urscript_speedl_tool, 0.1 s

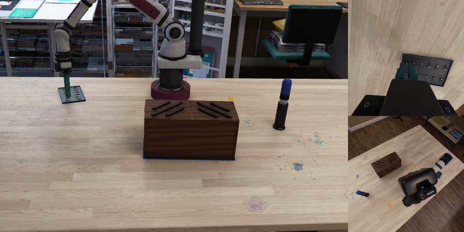R -399 772 1578, 5 99 -12, -36 13 93, 10. Camera 808, 2 48 88, 100 -4 0

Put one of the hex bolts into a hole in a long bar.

speedl(in_tool([-0.017, 0.006, 0.043, 0.00, 0.00, 0.00]), a=5)
rq_move(223)
